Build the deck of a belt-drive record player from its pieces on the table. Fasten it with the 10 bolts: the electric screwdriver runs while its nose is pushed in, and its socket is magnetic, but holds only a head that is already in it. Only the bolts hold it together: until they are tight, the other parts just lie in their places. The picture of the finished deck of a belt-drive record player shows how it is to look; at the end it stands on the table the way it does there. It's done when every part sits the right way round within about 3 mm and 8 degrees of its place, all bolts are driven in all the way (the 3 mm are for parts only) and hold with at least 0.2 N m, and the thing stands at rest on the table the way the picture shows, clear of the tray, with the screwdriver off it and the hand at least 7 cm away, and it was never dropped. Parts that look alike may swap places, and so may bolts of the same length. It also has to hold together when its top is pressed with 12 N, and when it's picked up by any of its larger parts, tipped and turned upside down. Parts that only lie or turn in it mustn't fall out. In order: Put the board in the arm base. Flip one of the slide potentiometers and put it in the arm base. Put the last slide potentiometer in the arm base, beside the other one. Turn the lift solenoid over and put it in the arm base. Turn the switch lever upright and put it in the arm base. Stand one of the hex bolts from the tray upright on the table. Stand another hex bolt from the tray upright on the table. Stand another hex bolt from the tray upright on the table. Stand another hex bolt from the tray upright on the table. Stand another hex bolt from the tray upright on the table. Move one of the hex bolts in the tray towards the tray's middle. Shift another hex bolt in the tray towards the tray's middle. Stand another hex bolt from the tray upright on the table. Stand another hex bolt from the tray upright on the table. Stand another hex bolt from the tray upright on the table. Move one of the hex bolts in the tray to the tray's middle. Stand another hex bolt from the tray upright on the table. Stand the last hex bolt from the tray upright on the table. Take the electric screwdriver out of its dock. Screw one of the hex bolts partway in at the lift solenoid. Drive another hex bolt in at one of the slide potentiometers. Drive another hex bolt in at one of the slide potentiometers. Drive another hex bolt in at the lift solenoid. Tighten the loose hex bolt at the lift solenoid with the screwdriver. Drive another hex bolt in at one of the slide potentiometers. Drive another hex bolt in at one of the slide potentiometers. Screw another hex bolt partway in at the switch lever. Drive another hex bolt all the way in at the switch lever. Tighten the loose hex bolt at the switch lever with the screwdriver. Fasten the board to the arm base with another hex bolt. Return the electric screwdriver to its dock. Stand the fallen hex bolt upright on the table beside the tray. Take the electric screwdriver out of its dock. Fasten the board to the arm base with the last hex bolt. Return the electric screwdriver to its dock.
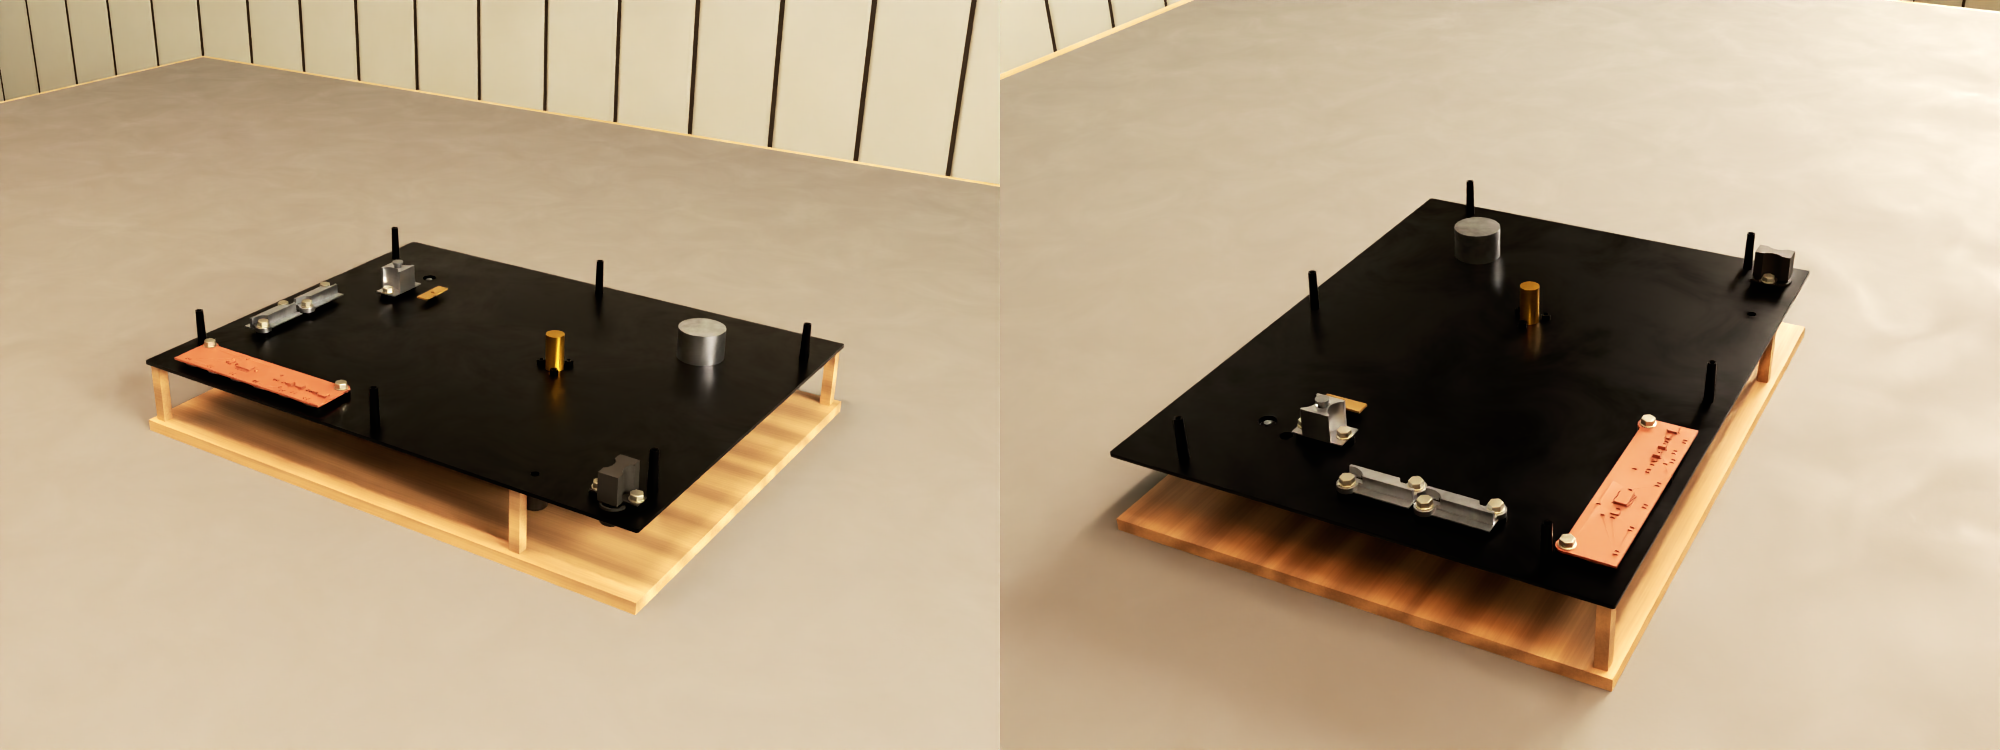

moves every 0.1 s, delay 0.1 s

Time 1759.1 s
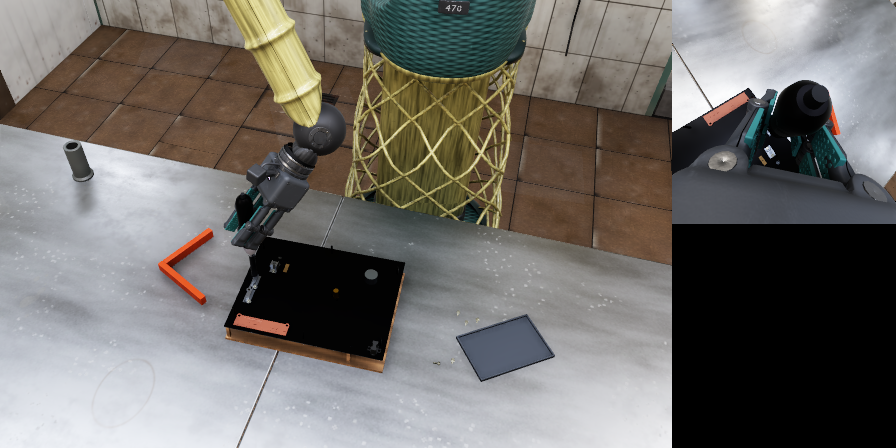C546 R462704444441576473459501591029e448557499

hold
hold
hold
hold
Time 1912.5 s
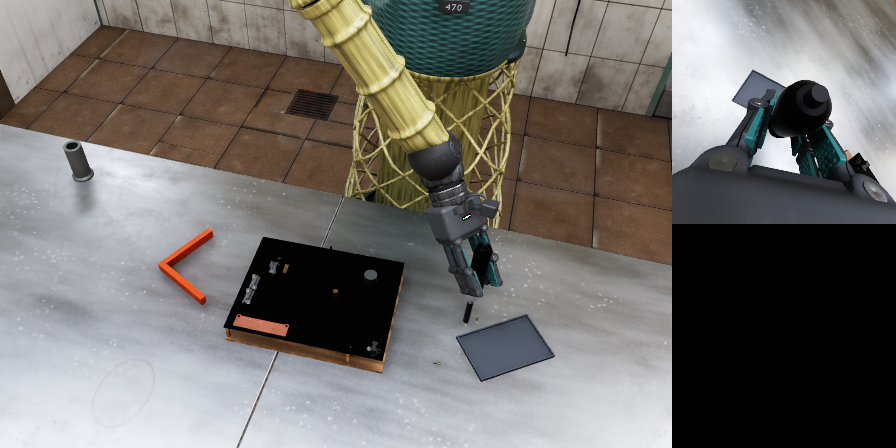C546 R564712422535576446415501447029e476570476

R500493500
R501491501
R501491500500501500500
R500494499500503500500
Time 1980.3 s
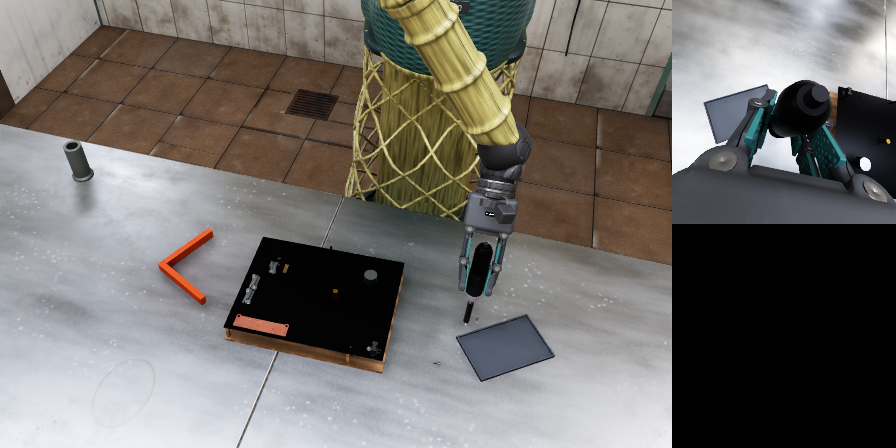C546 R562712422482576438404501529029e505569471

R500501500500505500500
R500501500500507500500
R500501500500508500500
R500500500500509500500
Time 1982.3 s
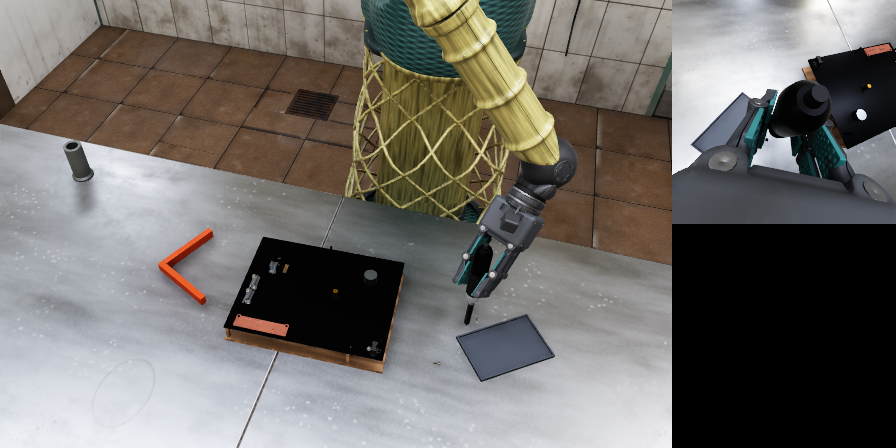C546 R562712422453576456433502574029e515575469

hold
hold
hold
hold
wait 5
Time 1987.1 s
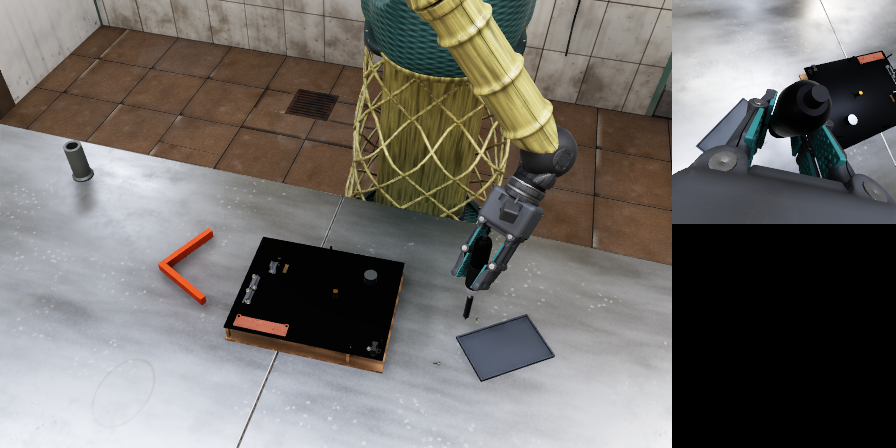C546 R559706421454576454431502573029e512570471

R463483482500490500500
R461486481500490500500e458488511
R461489480500490500500
R461491479500489500500
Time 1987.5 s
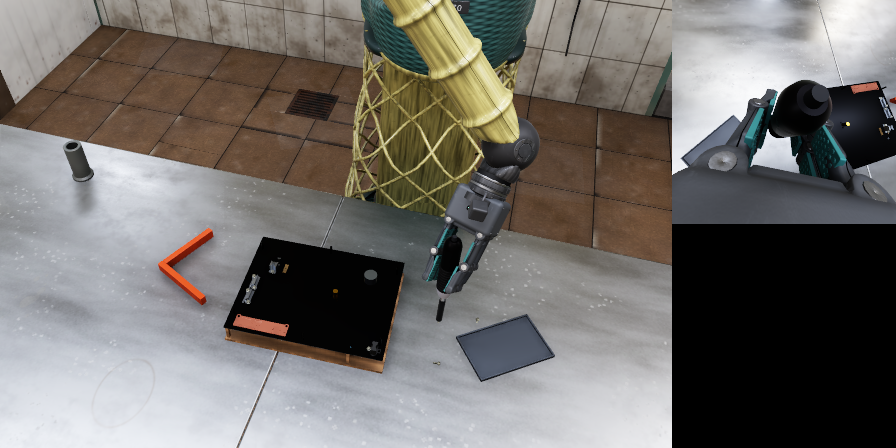C546 R545699413461576449422502563029e496563475

R462493480500489500500
R463496482500490500500
R469498485500492500500
R477501489500494500500
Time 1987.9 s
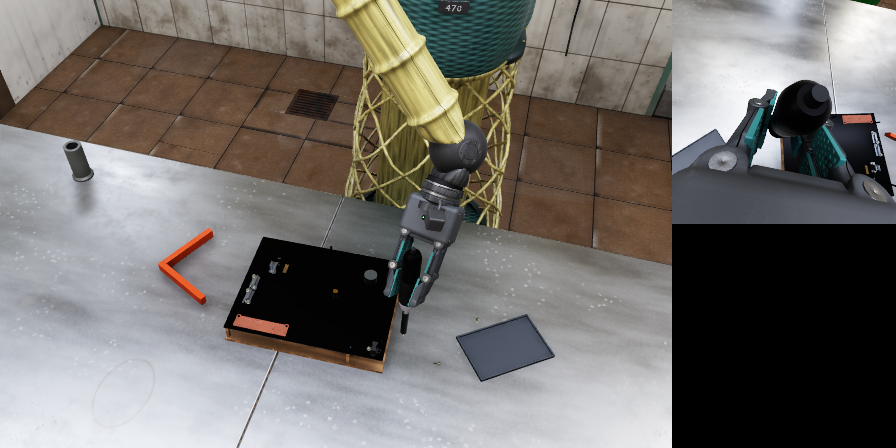C546 R528696405469576443413502550029e480561480

R486503493500496501500
R492505497
R497503499500499500500
R499501500
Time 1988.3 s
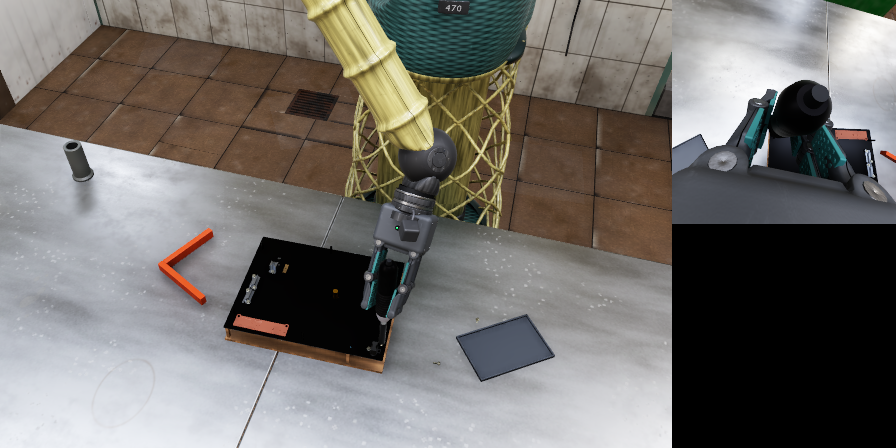C546 R521698401472576442410501544029e475562481

hold
hold
hold
hold
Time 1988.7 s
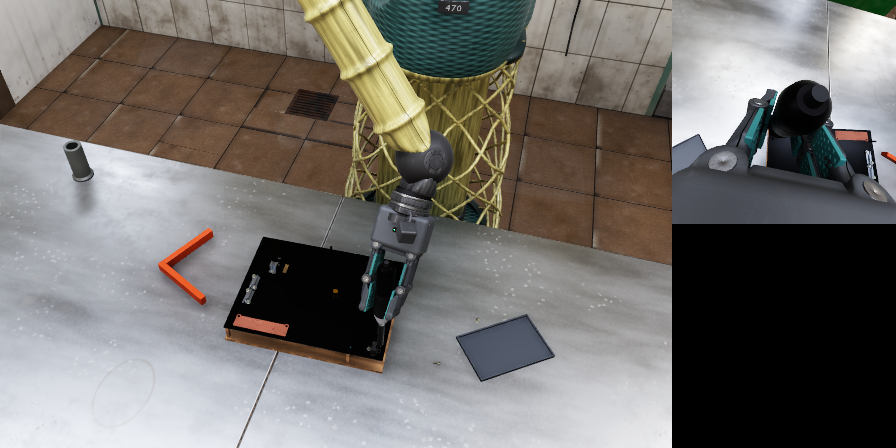C546 R520698401473577442410501544029e474562481

hold
hold
hold
hold
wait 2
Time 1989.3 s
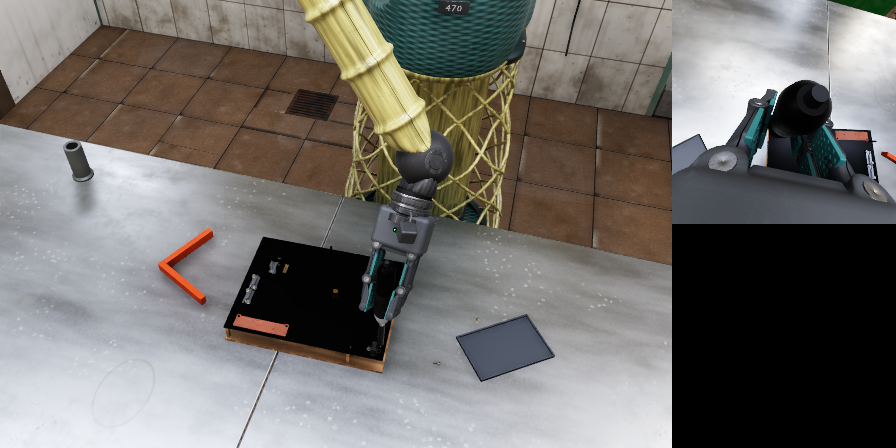C546 R520699401473577442410501544029e474562481

hold
hold
hold
hold
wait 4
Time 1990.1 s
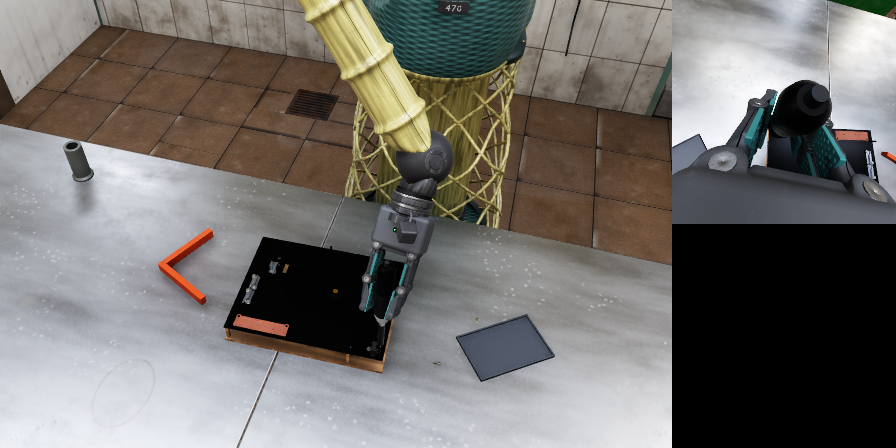C546 R520699401473577442410501544029e474562481

hold
hold
hold
hold
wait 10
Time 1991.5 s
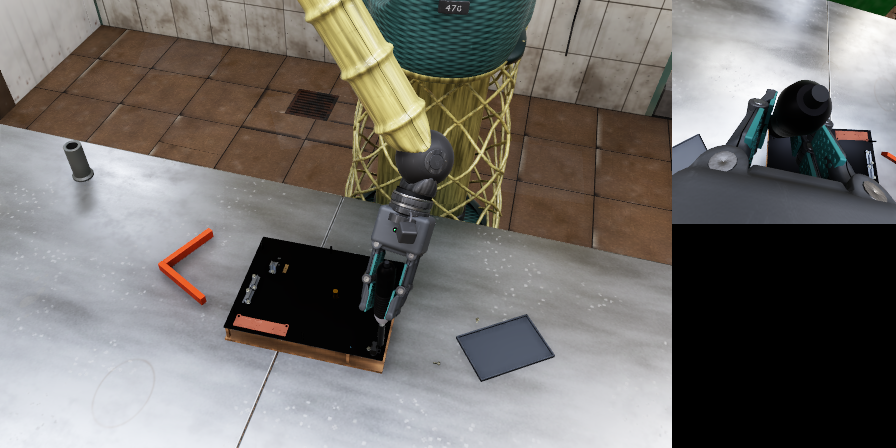C546 R520699401473577442410501544029e474562481

hold
hold
hold
hold
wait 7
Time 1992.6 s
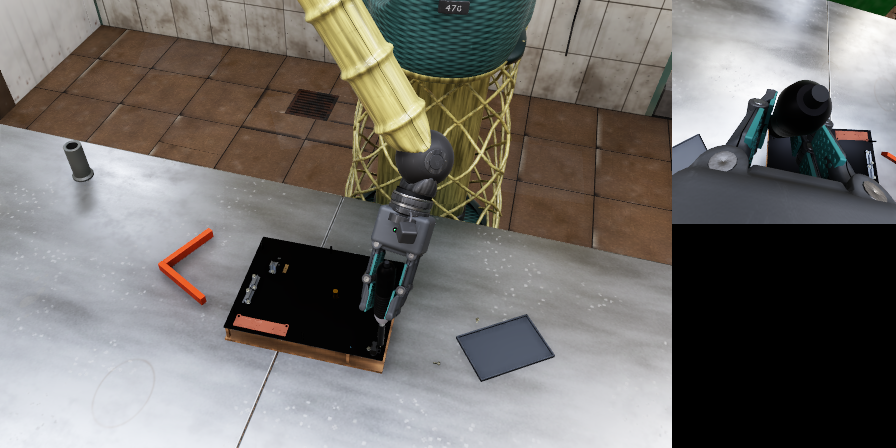C546 R520699401473577442410501544029e474562481

hold
hold
hold
hold
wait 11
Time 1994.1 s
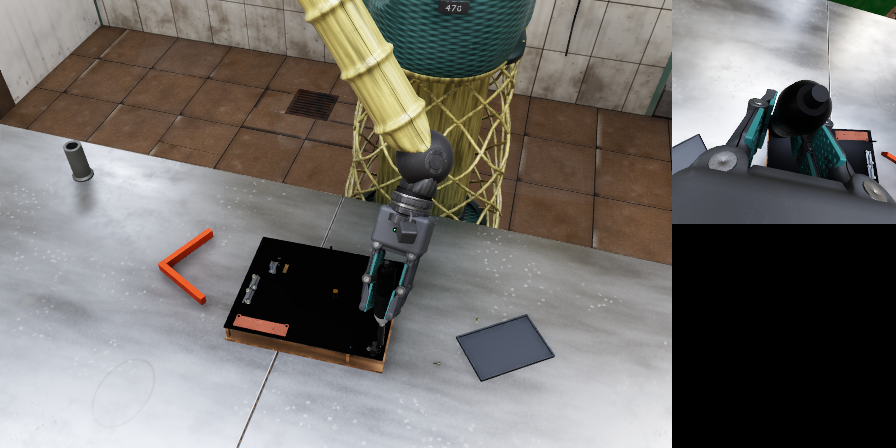C546 R520699401473577442410501544029e474562481

hold
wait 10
R501501500
R501503500
R500504500
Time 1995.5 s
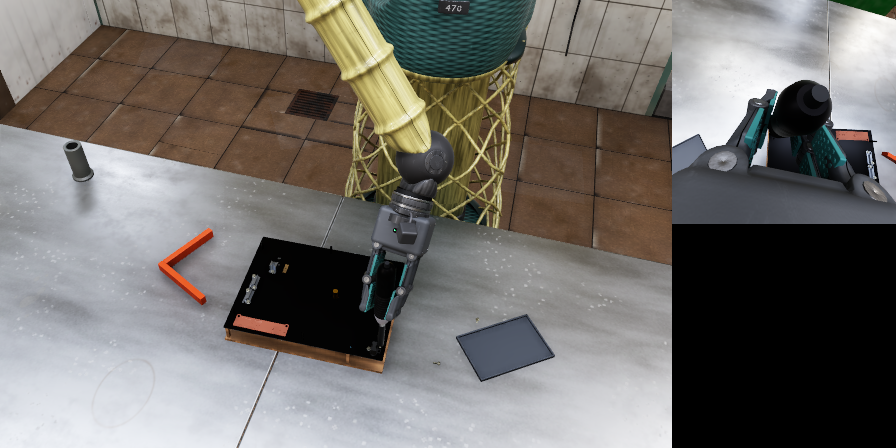C546 R520699401473577442410501544029e474562481

R500503500
R500502501
R500502501
R499501501
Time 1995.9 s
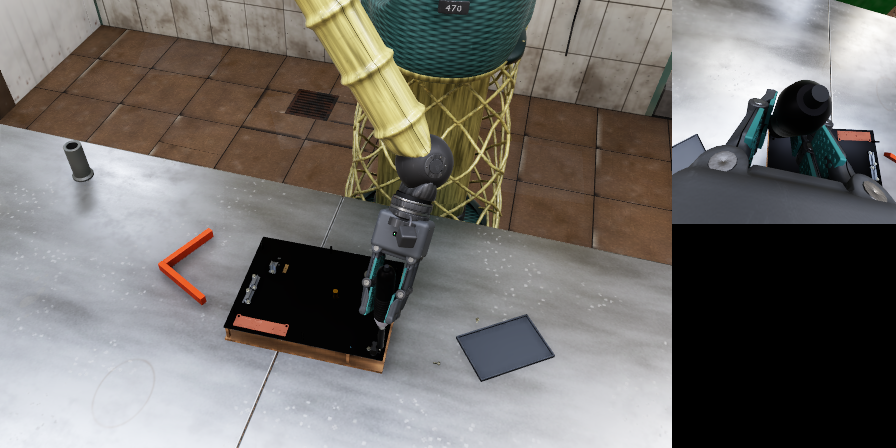C546 R520701401473576442410501544029e474563480

hold
R499500501
hold
R500501500
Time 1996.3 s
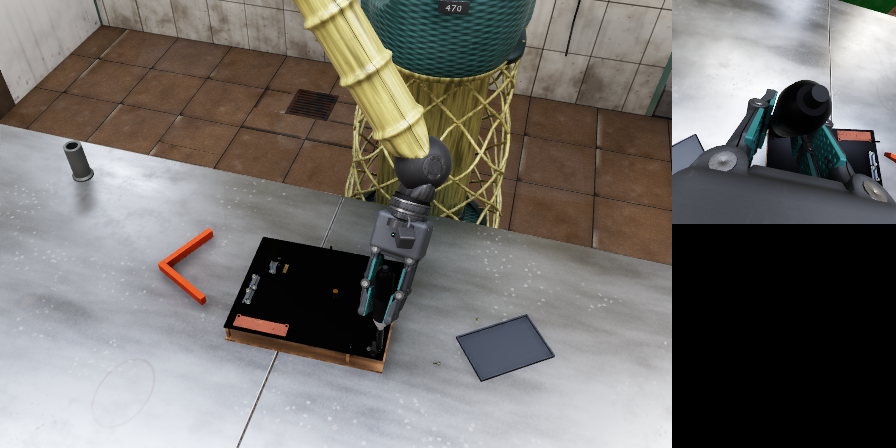C546 R520701401473577442410501544029e474564480

R501501500
R500499501
R500499500
hold
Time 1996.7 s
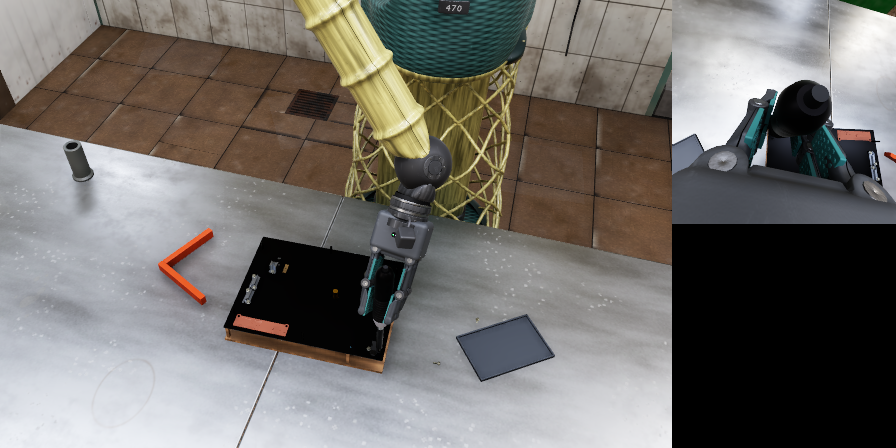C546 R520701401473576442410501544029e474564480

hold
hold
hold
hold
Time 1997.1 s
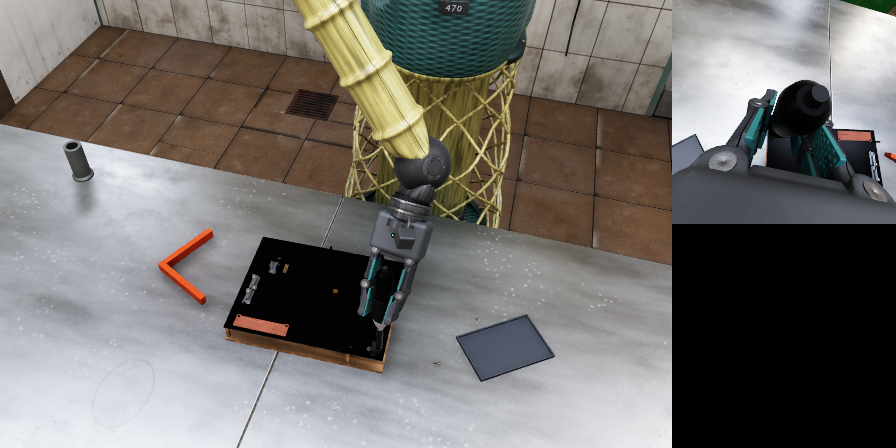C546 R520701401473577442410501544029e474564480

R501500501
hold
hold
hold
hold
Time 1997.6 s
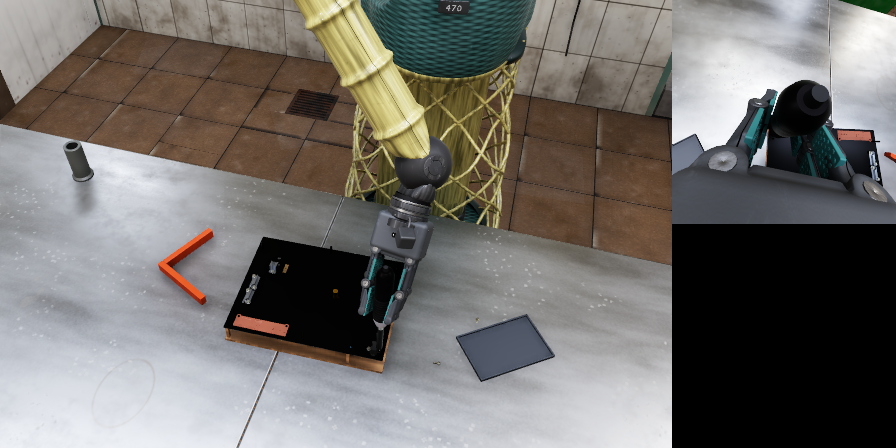C546 R520701401473576442410501544029e474564480

hold
hold
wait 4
R500499500
R501498500
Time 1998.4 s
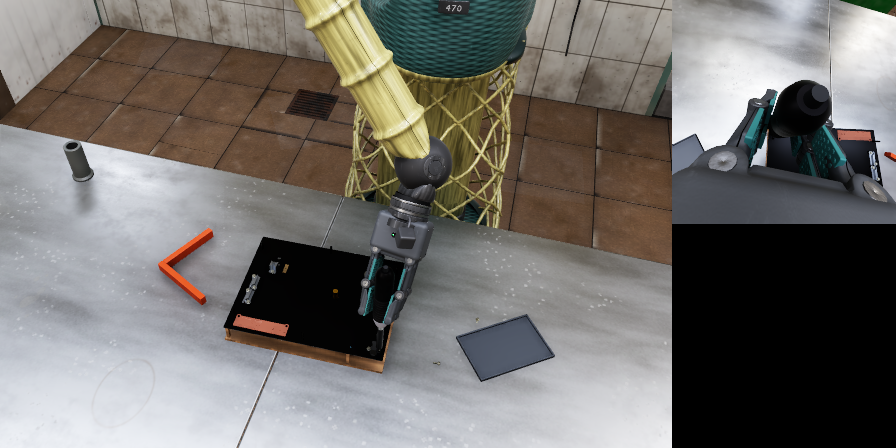C546 R520701401473577442410501544029e474564480

R502498499
hold
hold
R500499501
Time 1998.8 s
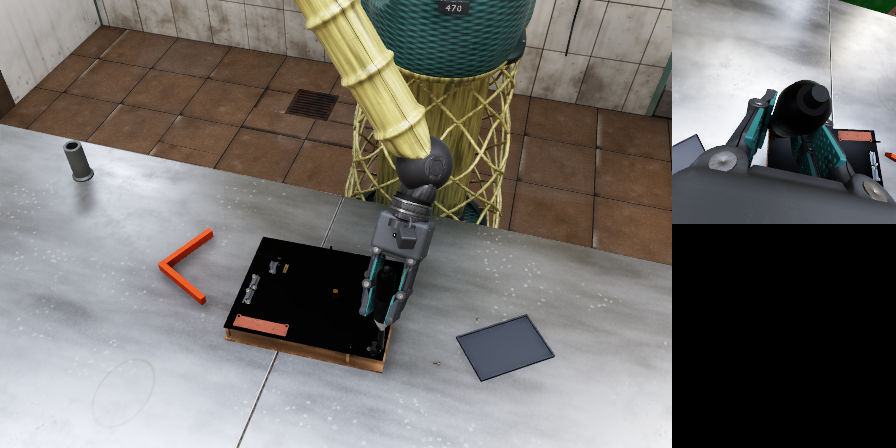C546 R520701401473577442410501544029e475564480

R499500502
hold
R500500500
R501501500
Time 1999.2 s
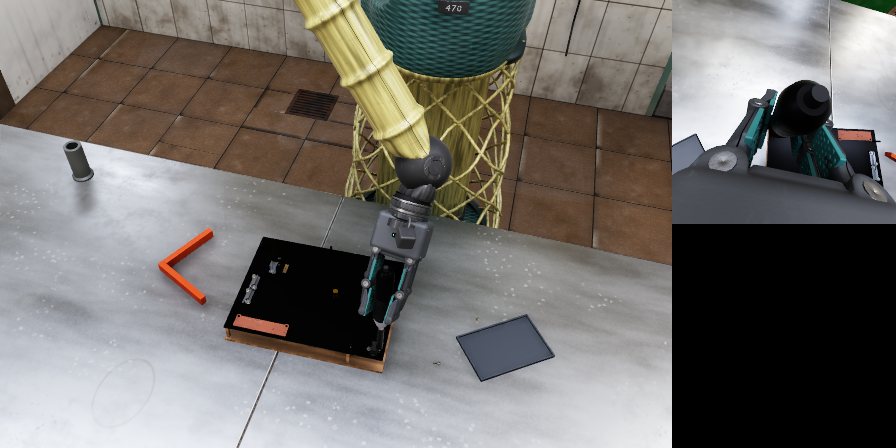C546 R520701401473577442410501544029e474564480

hold
R501501501
hold
R500501500
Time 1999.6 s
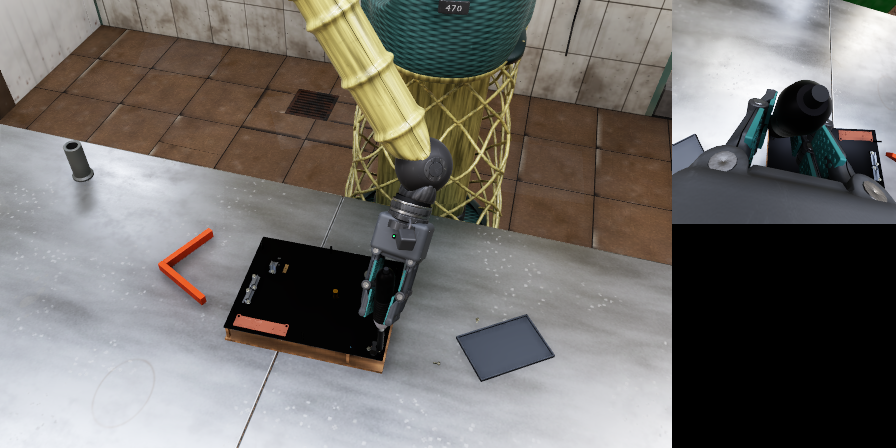C546 R520702401473576442410501544029e475565480

R500501500
R500501500
R500499500
hold
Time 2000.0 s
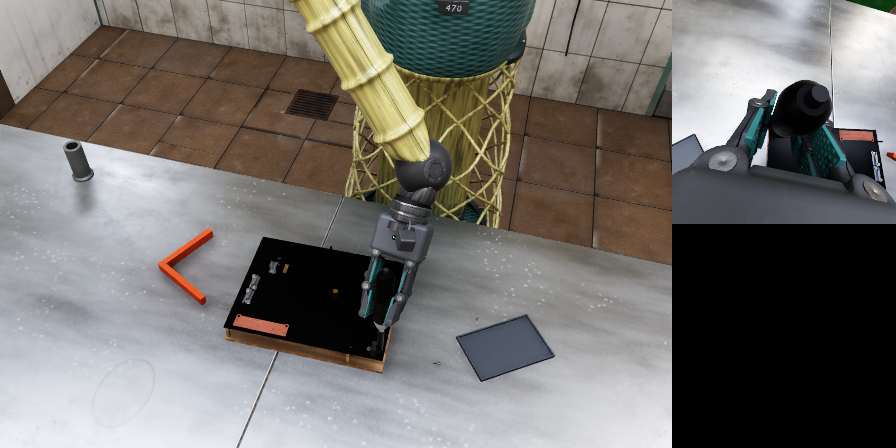C546 R520703401473576442410501544029e475565479

hold
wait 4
R501500500
hold
hold
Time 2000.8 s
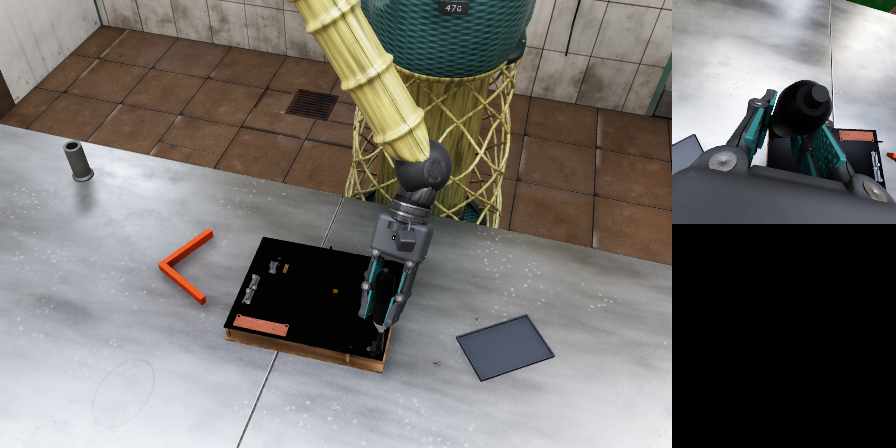C546 R520703401473577442410501544029e475565479

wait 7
R500501500
hold
hold
R501501500
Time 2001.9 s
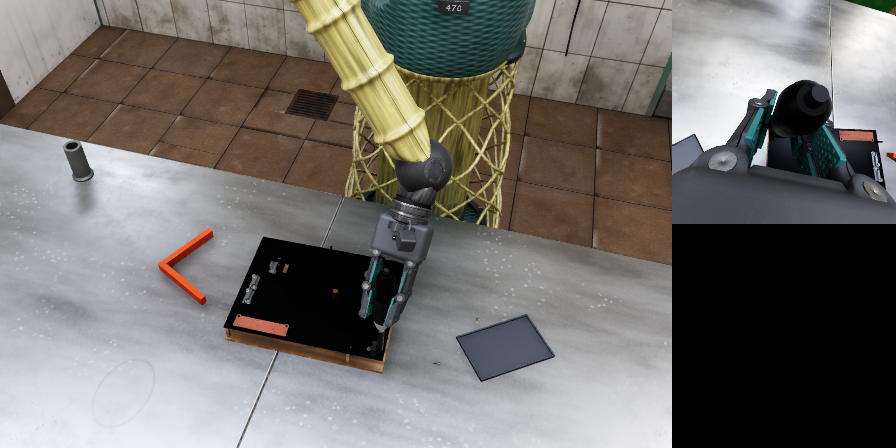C546 R520703401473576442410501544029e475565479

hold
R501501501
hold
R500501502
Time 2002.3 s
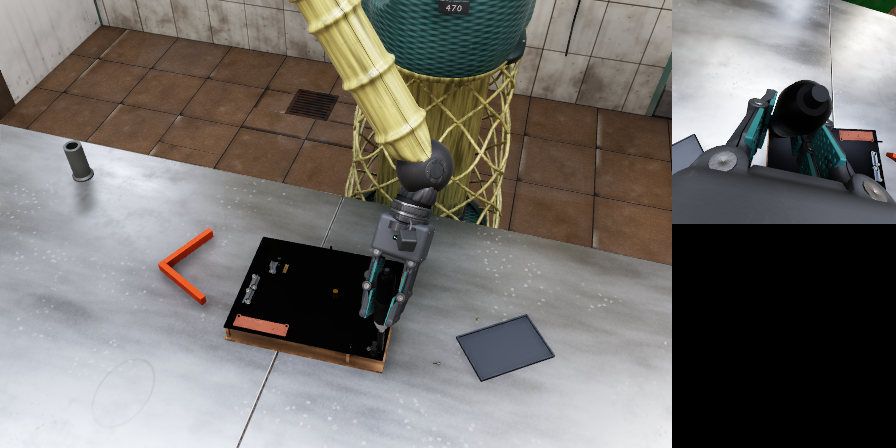C546 R520703401472576441410501544029e475565479

R499501501
hold
R499501499
hold
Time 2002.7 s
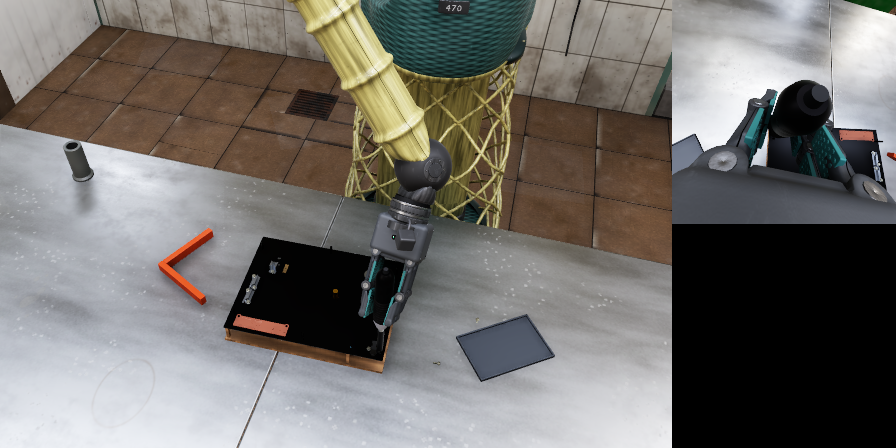C546 R520703401473576441410502544029e474565479

R500501499
R500502499
R501502499
hold
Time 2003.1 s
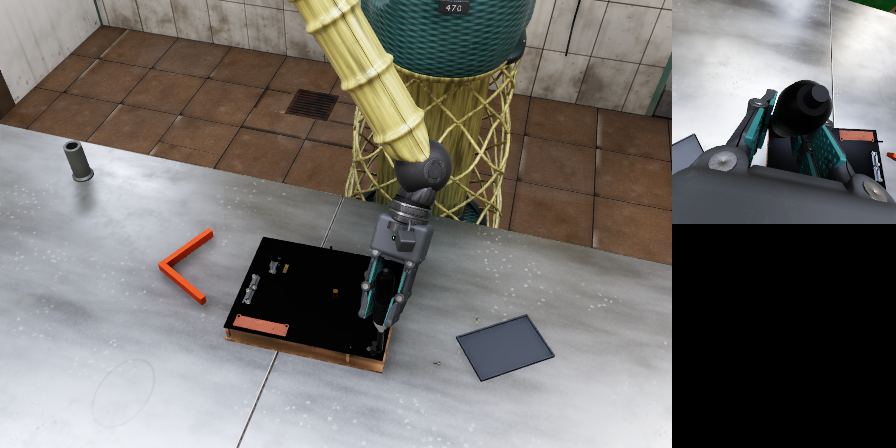C546 R520703401473577442410501544029e475565479

R500501500
R499502501
R499503501
R500504500
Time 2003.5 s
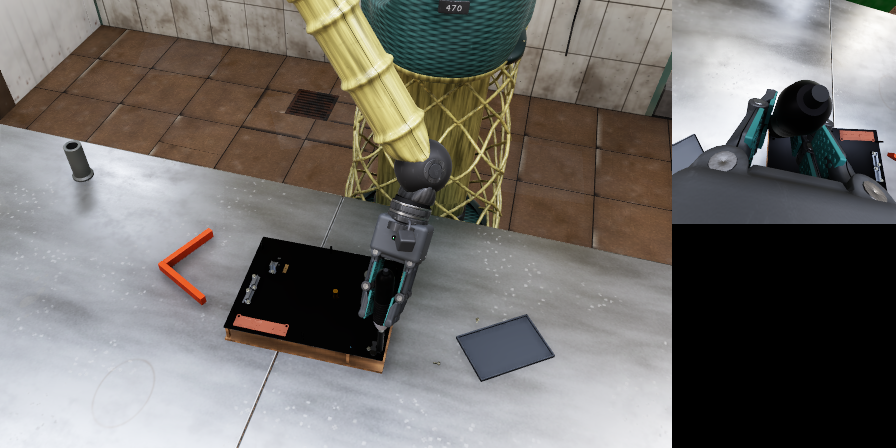C546 R520703401473576441410502544029e475565479

R500504500
hold
R500503500
hold
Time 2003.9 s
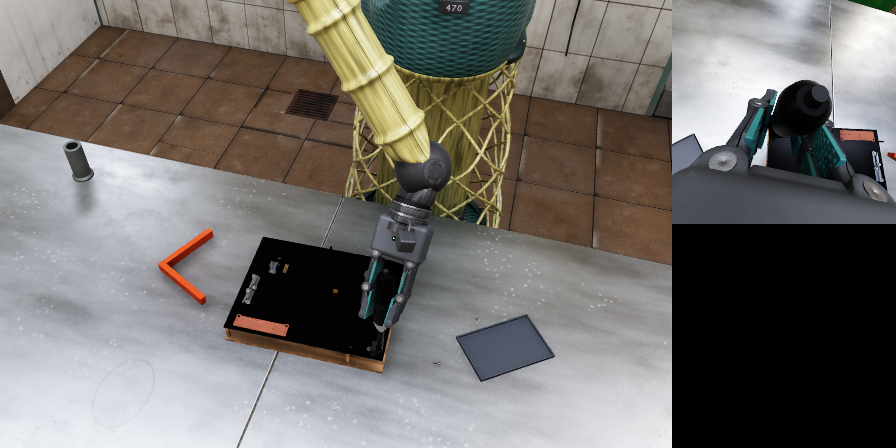C546 R520703401473576442410501544029e475565479

hold
hold
R501503499
hold
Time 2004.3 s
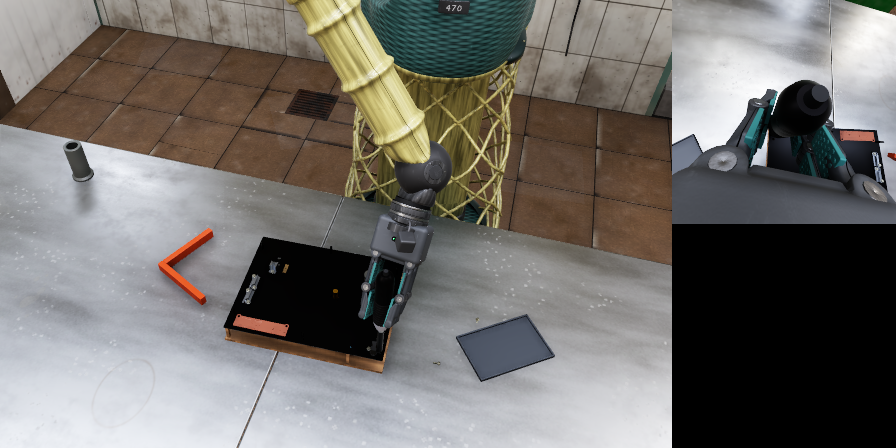C546 R520703401473576441410501544029e475566479

hold
hold
hold
hold
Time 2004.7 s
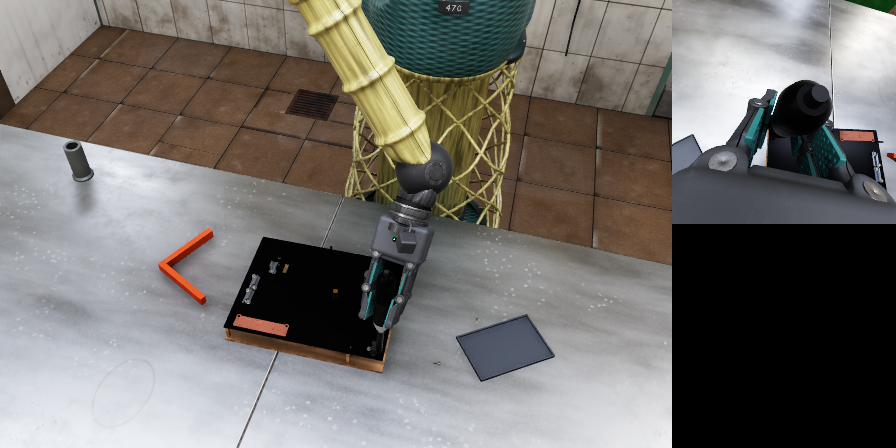C546 R520704401472576441410501544029e475566479

hold
hold
hold
hold
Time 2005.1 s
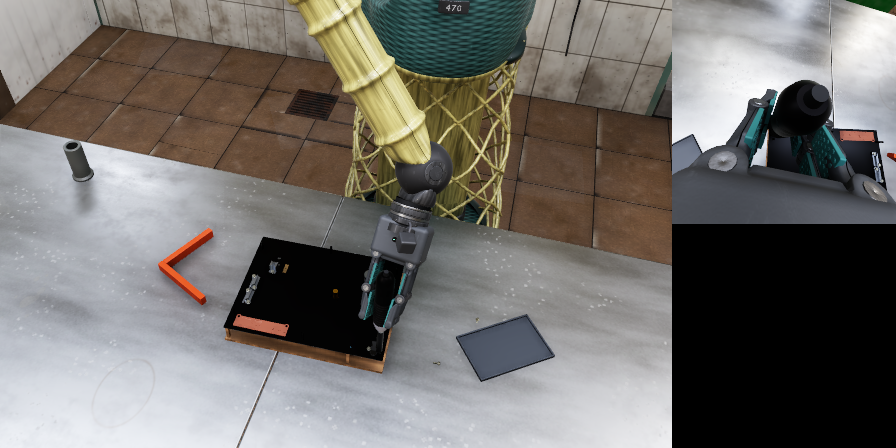C546 R520704401472576442410501544029e475566479

hold
hold
hold
R500503500
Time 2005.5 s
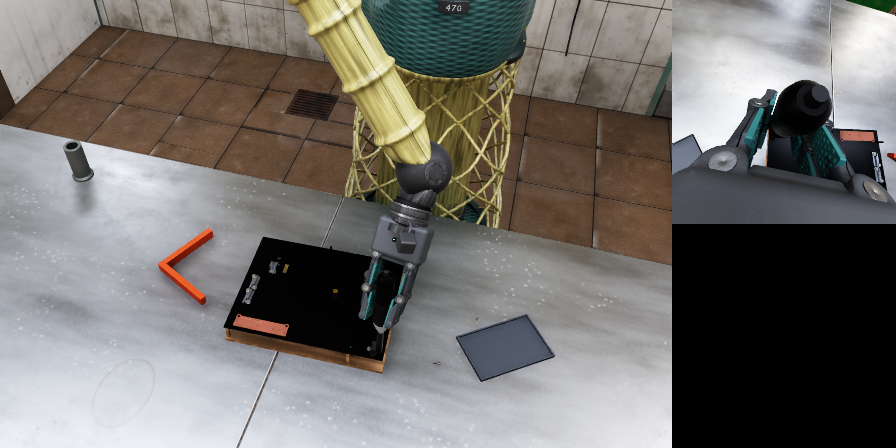C546 R520704401472576442410501544029e475566479

hold
hold
hold
hold
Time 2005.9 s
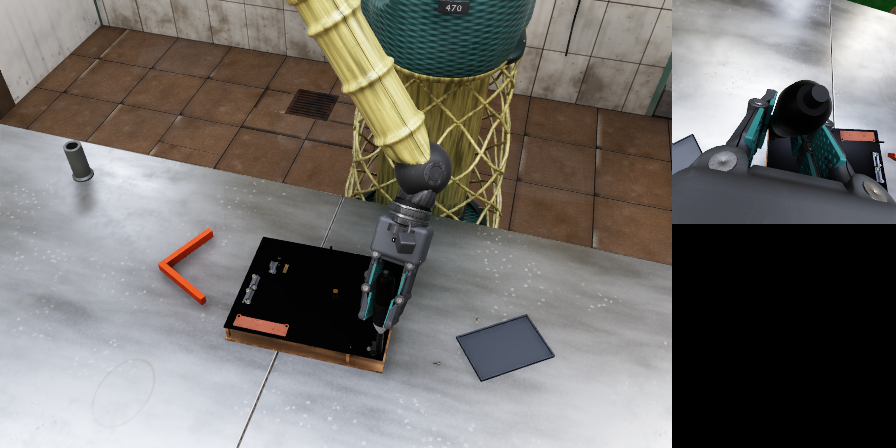C546 R520704401473576441410501544029e475566479

R501503500
hold
hold
hold
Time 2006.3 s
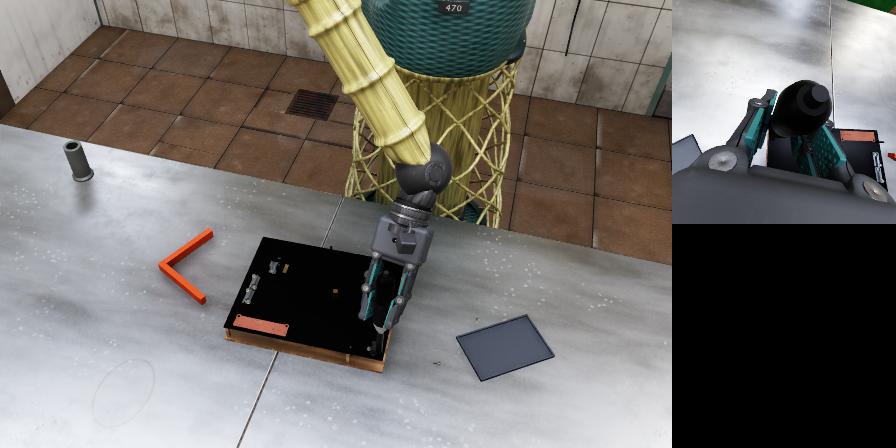C546 R520704401472576441410501544029e475566479

hold
R500503500
hold
hold
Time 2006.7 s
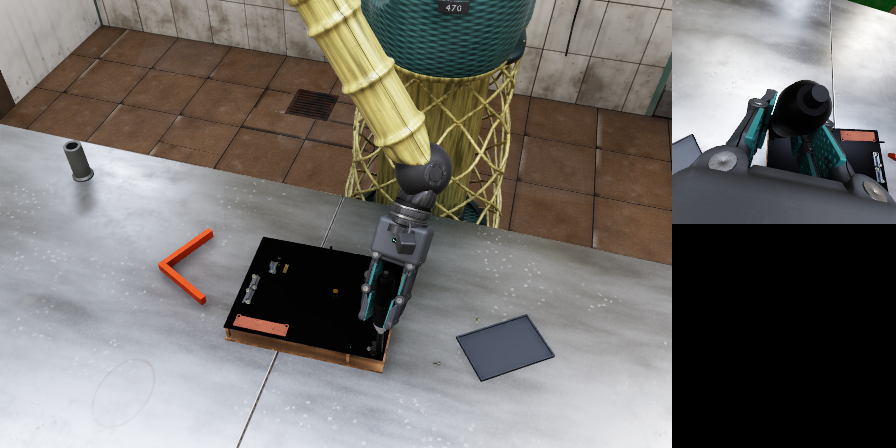C546 R520704401473576441410501544029e475566479

hold
R501503500
hold
hold
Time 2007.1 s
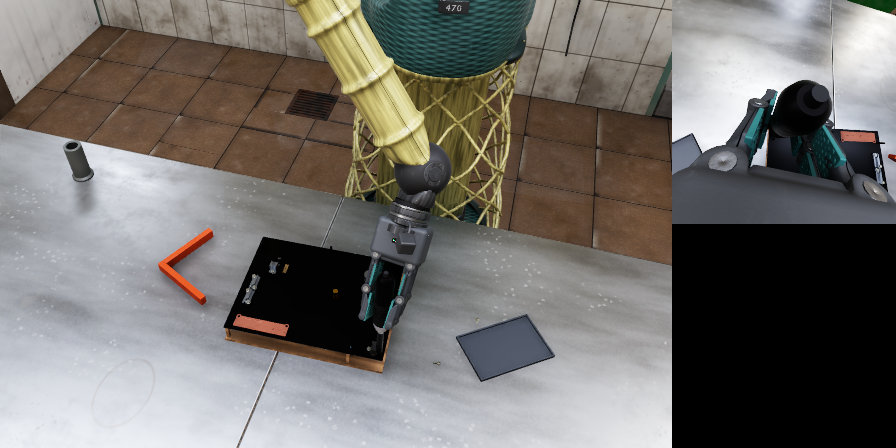C546 R520704401473576441410501543029e475566479

hold
hold
R500503500
hold
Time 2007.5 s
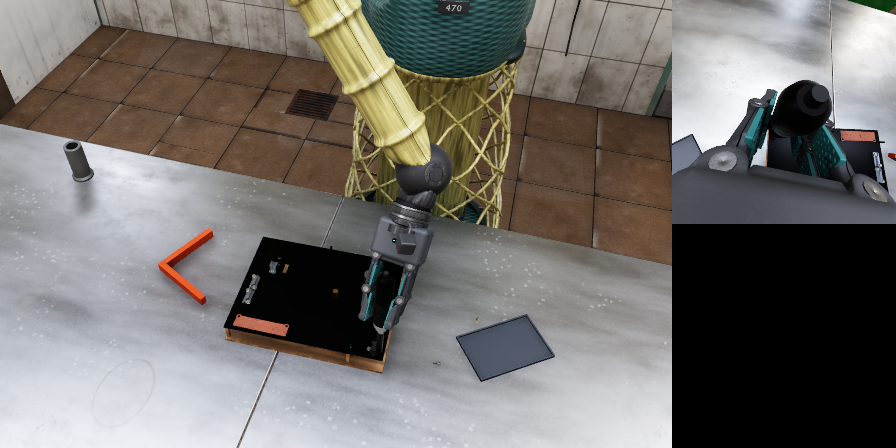C546 R520704401472576441410501544029e475566479

hold
hold
hold
hold
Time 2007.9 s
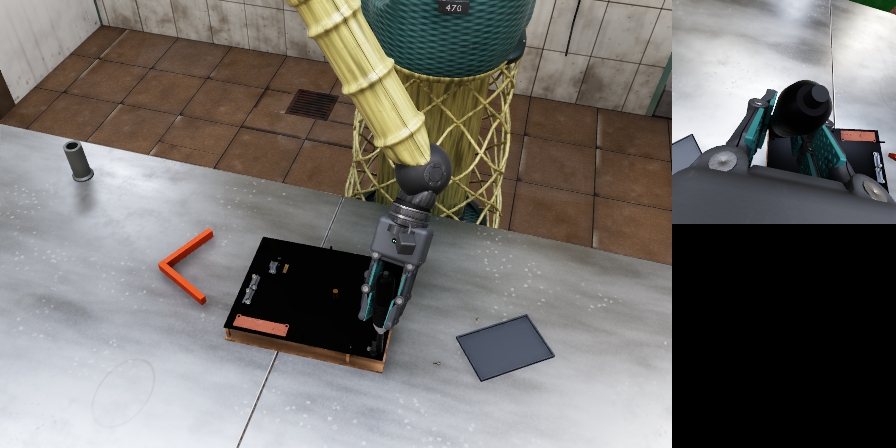C546 R520704401473576441410501544029e475566479

hold
R501504500
hold
R500503500
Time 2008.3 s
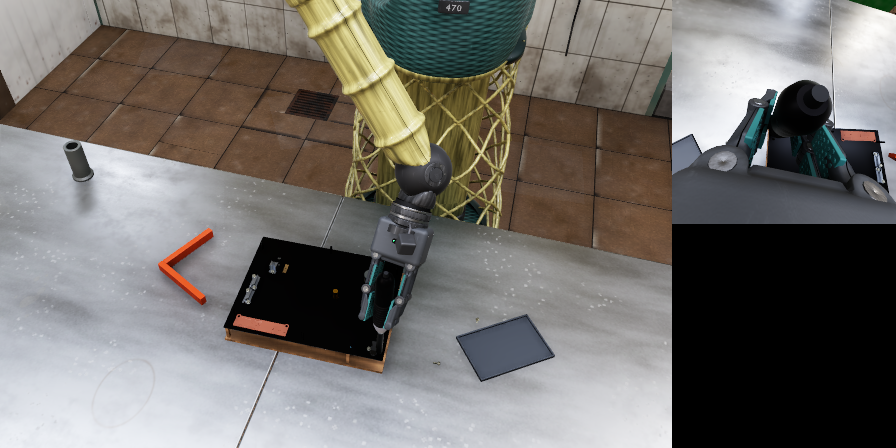C546 R520705401472576441410501544029e475566478

hold
hold
hold
hold
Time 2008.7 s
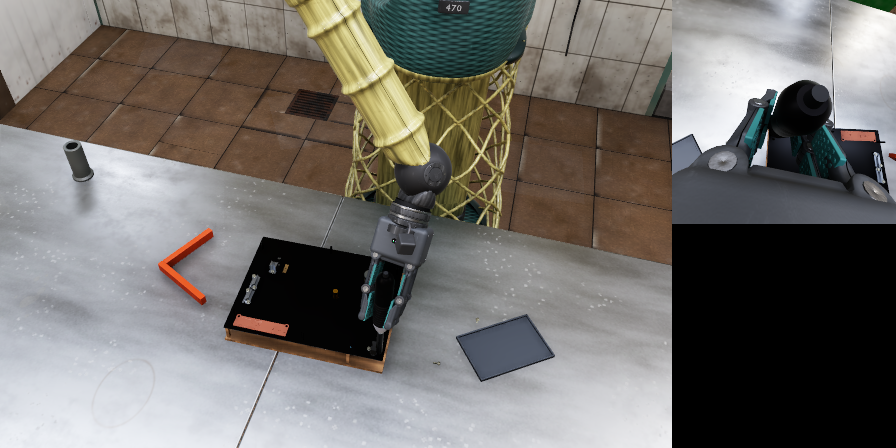C546 R520704401473576441410501544029e475566479

Re587461503
hold
hold
hold
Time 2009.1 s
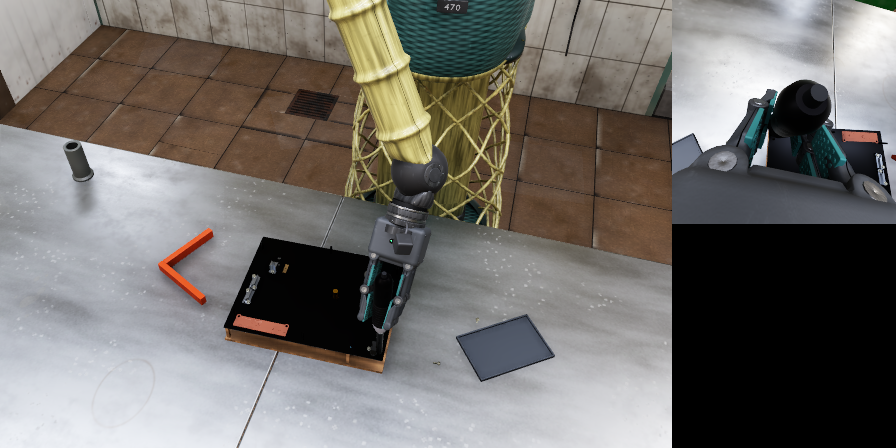C546 R520704401474576441410502543029e492558479

R500502500
R500498499501500500500
R505497498502501504500
R509499496504501508500
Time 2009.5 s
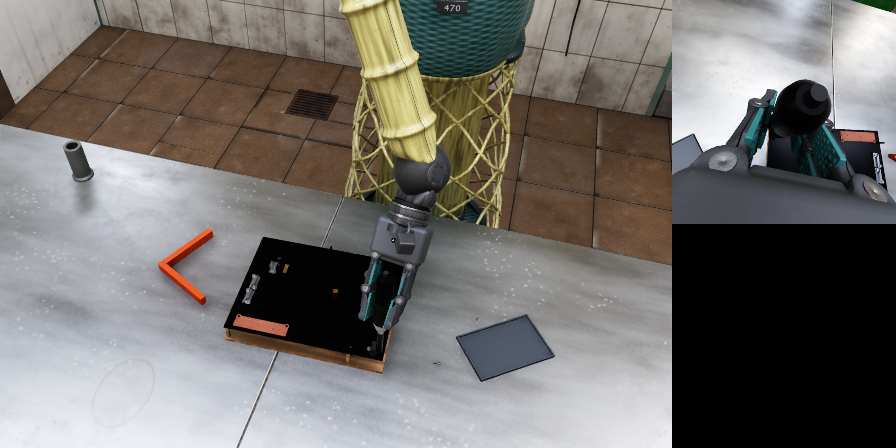C546 R520704401472577442410500543029e498555480

R511499494504500509500
R511499494504500509500
R511499494503500509500
R512500494503500510500
